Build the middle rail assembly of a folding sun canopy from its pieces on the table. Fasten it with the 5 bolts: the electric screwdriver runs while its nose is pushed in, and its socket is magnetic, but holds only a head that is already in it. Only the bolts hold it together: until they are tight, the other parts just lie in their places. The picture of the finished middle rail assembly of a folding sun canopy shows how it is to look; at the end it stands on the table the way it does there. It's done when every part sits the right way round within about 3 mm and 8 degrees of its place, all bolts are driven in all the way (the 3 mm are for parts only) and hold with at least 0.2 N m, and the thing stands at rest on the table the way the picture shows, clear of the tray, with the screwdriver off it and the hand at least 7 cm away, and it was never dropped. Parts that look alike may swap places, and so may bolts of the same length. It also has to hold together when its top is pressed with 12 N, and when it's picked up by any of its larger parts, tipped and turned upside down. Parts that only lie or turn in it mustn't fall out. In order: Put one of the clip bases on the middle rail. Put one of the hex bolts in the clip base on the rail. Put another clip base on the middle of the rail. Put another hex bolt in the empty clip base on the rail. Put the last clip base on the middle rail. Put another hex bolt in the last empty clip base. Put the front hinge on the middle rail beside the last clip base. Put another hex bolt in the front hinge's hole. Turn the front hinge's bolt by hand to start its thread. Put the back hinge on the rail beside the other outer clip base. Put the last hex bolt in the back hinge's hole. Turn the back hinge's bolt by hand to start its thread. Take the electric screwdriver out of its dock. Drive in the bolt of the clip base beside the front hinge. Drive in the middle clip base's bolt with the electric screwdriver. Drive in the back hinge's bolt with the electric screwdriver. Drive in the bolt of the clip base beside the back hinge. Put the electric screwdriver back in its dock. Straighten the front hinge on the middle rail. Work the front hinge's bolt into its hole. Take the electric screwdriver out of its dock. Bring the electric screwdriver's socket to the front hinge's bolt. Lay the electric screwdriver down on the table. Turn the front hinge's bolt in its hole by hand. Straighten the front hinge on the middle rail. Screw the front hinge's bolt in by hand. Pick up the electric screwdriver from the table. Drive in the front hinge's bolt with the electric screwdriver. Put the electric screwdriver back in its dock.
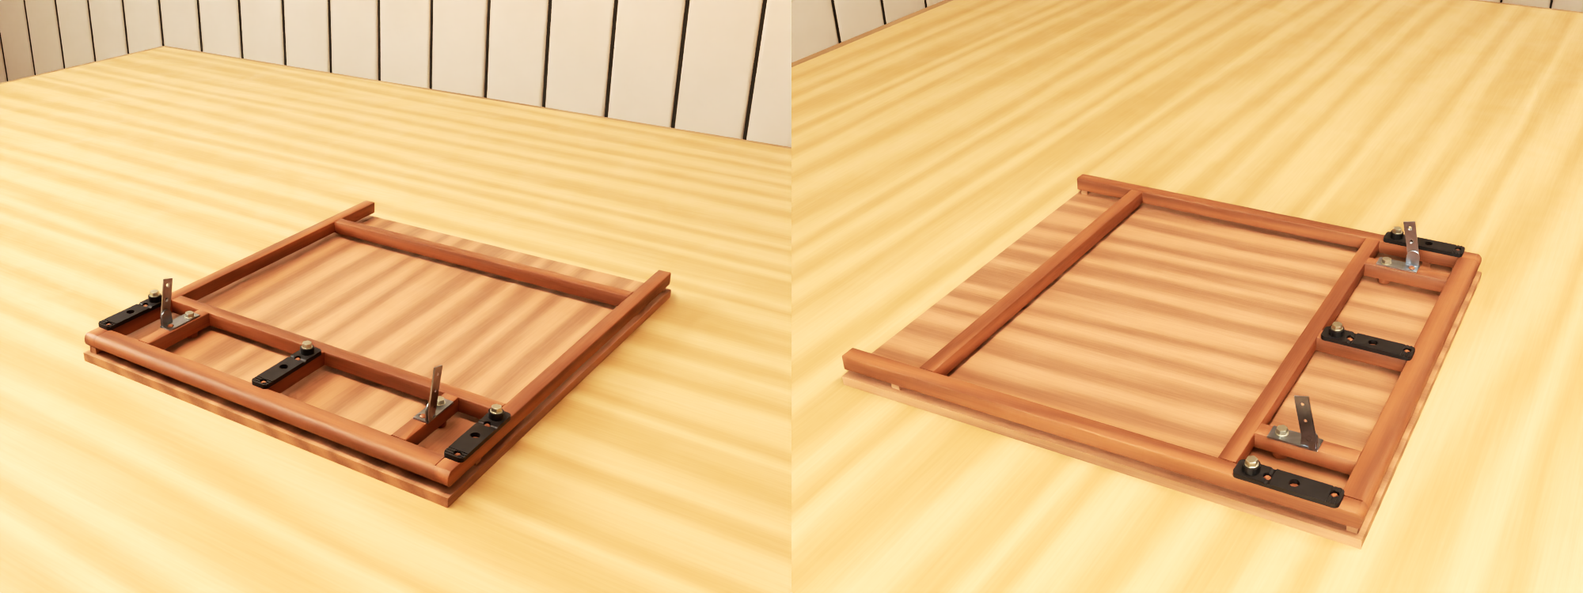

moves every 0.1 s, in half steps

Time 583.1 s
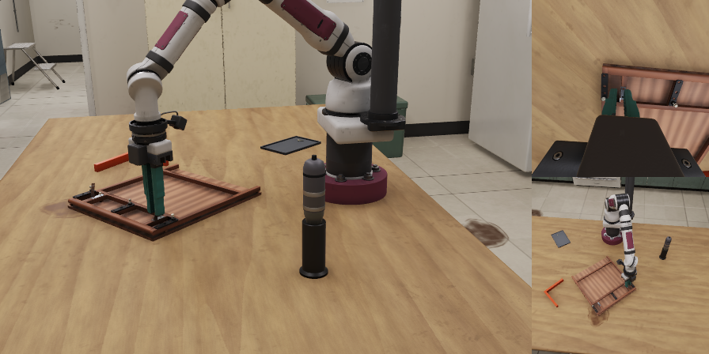C519 R447614531500600501424499565011

R501466504502500498500
R499460520505502497500
R497462538507504495513
R497470565510506492500
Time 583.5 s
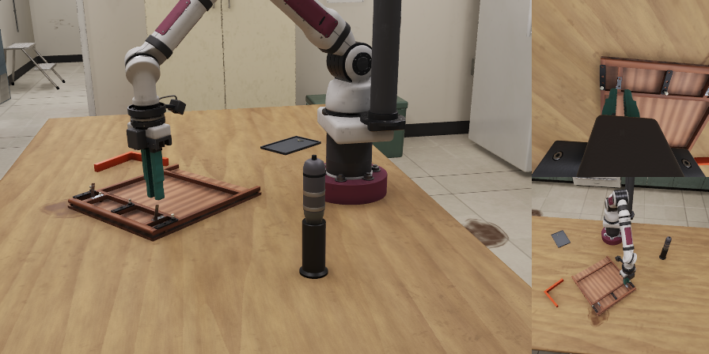C519 R447606535502600504425499566011

R498480588514506491500
R499488604517508488500
R501492613520510486500
R506494616520510486500
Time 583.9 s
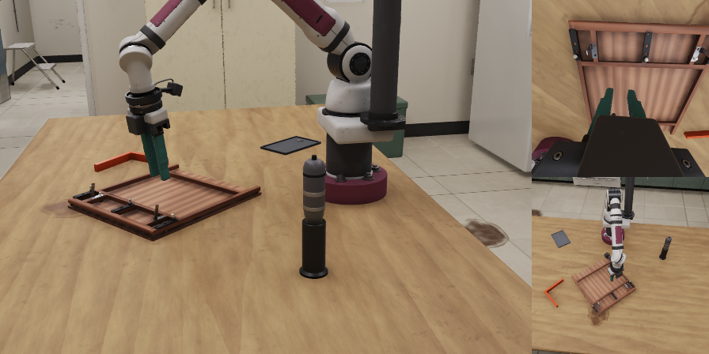C519 R447603555510599513428498570024

R512496618518510486500
R516498617518510484500
R522498612518512484500
R528498609518512484500
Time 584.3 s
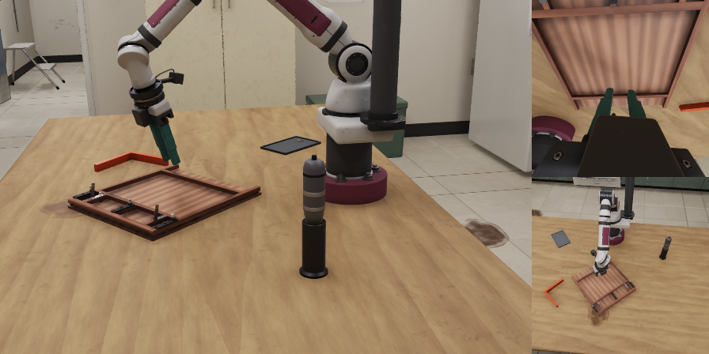C519 R450602579522595523434497575024

R534498610517512481500
R536502611515512481500
R539504609515514481500
R542504606515514481500
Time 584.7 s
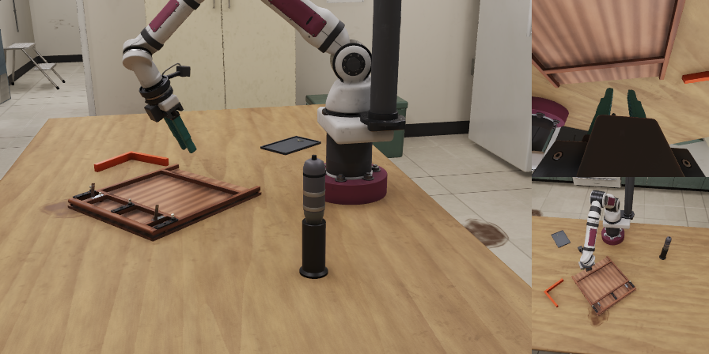C519 R457602601536589529441498580024

R542502602515514481500
R547502601513516480500
R551502600513516480500
R555504601511516480500
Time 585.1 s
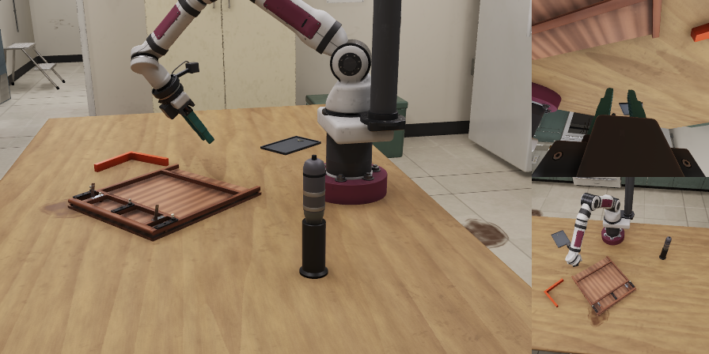C519 R467602622551581530450499587024

R559506600511516480500
R562506598510516482500
R564506597509518479500
R568508589509518479500
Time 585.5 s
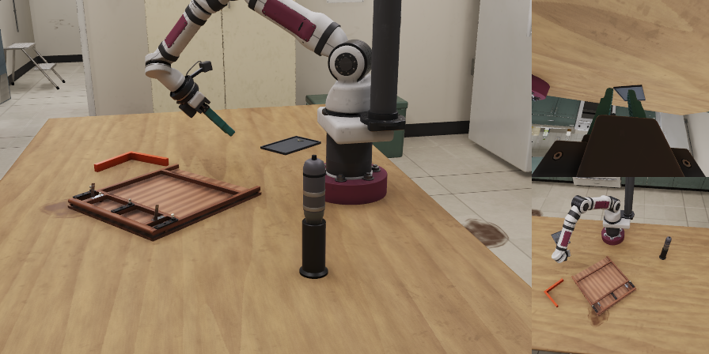C519 R479603642565571527461500592024

R571510584509518479500
R574510580506520481500
R576512581506520481500
R579512577505520479500
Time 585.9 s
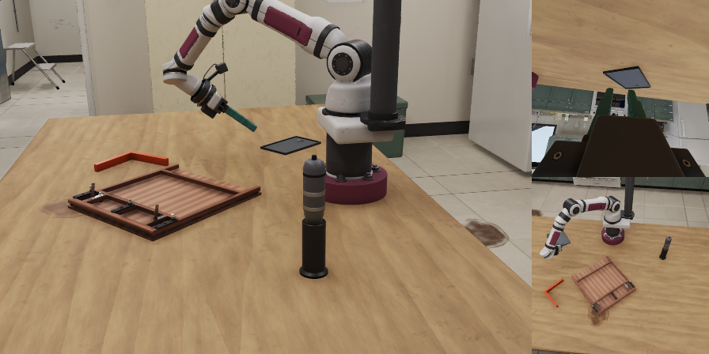C519 R494605659577561519475501597024

R582512574505522479500
R585512569504522481500
R588512565504522481500
R584518556502520482500
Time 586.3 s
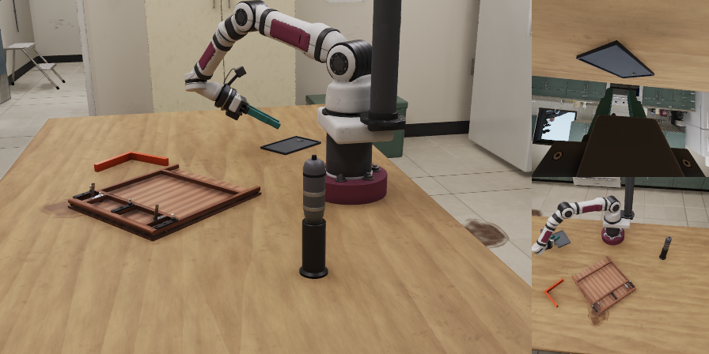C519 R512608673587549506492501600024

R573524547502518484500
R558530536503514488500
R540534523502508492500
R522532513501504494500
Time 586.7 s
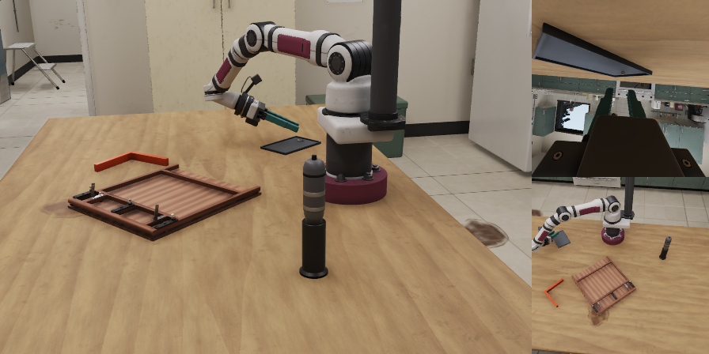C519 R524613681591541497503501600024

R507524506
R502514502
hold
R500502500
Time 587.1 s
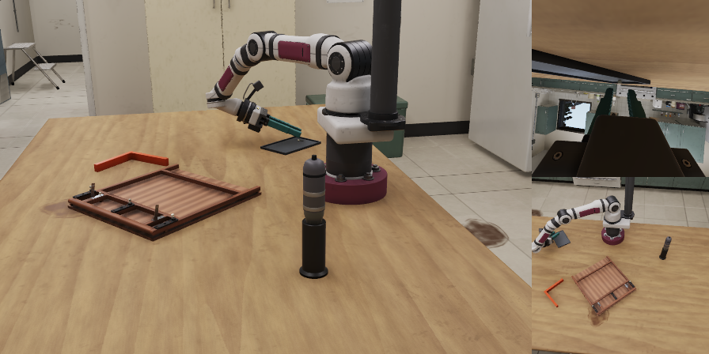C519 R525616681592540496504500600024

hold
hold
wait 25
R500502500500498500494
R498504498500494500500
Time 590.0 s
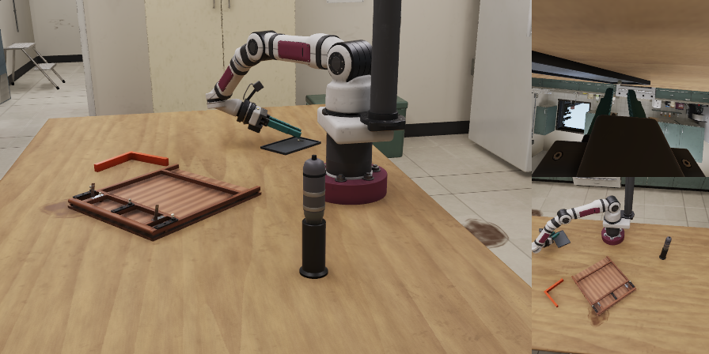C519 R525617681592540497503500600024

R498506498500490500494
R498506498500490500504
R498508498500492502504
R498510498500494502500
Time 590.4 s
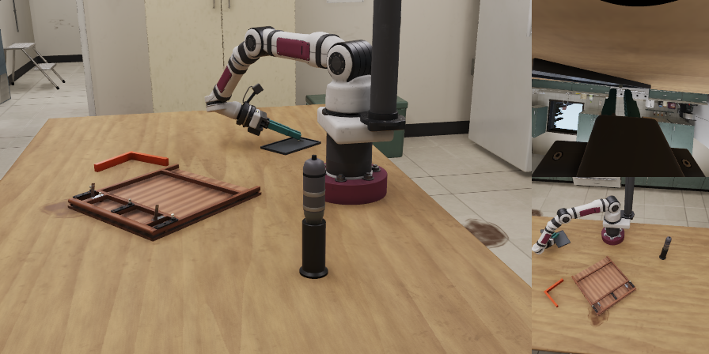C519 R524618681591540503496501600012

R498510500
R498508500
R500508500
R500508500
